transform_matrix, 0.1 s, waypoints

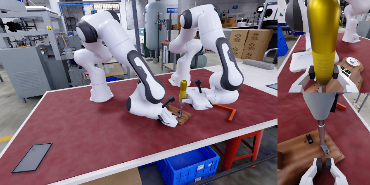R 512 24 37, 0 88 -47, 100 0 0, 8. L 509 81 137, -26 -96 1, -96 26 0, 33. Camera 1099 -320 519, -87 22 -44, 28 96 -6
right matrix: 0.004 1.000 0.001 0.512 0.466 -0.003 0.885 0.024 0.885 -0.003 -0.466 0.037; gripper: 0.008
left matrix: 0.003 -0.965 -0.263 0.509 0.007 0.263 -0.965 0.081 1.000 0.001 0.008 0.137; gripper: 0.033

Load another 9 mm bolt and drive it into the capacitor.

right matrix: -0.002 1.000 0.004 0.511 0.466 -0.003 0.885 0.024 0.885 0.003 -0.466 0.037; gripper: 0.009
left matrix: 0.006 -0.967 -0.255 0.510 0.011 0.255 -0.967 0.081 1.000 0.003 0.012 0.135; gripper: 0.000
